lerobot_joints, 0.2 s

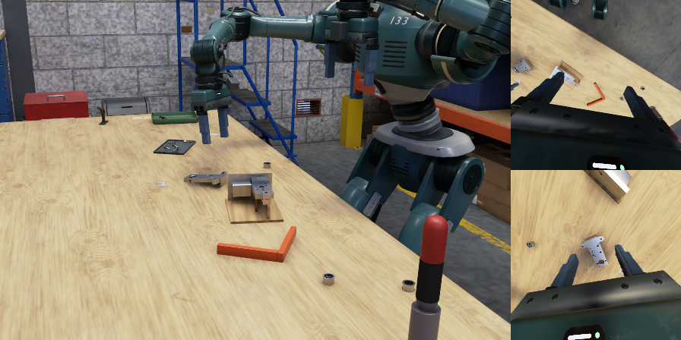R joints 95 33 -103 82 -78 78 -68, 522 -152 895, -5 11 -99, 91 42 0, 68. L joints 105 45 -78 113 -71 106 -108, 381 169 1079, 0 0 -100, 0 100 0, 110. Torso joints 357. Base. Camera 1233 1078 1267, -53 -79 -31, -83 56 1
{"right_j1.pos": 94.5, "right_j2.pos": 33.0, "right_j3.pos": -102.7, "right_j4.pos": 81.9, "right_j5.pos": -78.2, "right_j6.pos": 78.1, "right_j7.pos": -68.0, "right_grip.pos": 62, "left_j1.pos": 105.0, "left_j2.pos": 45.3, "left_j3.pos": -77.8, "left_j4.pos": 113.1, "left_j5.pos": -70.7, "left_j6.pos": 106.3, "left_j7.pos": -108.2, "left_grip.pos": 100, "t1.pos": 357.5, "forward.pos": 0.0, "left.pos": 0.0, "turn_left.pos": 0.0}

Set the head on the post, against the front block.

{"right_j1.pos": 91.8, "right_j2.pos": 35.1, "right_j3.pos": -102.8, "right_j4.pos": 79.6, "right_j5.pos": -79.0, "right_j6.pos": 77.7, "right_j7.pos": -80.9, "right_grip.pos": 62, "left_j1.pos": 105.0, "left_j2.pos": 45.3, "left_j3.pos": -77.8, "left_j4.pos": 113.1, "left_j5.pos": -70.7, "left_j6.pos": 106.3, "left_j7.pos": -108.2, "left_grip.pos": 100, "t1.pos": 357.4, "forward.pos": 0.0, "left.pos": -0.1, "turn_left.pos": 0.0}
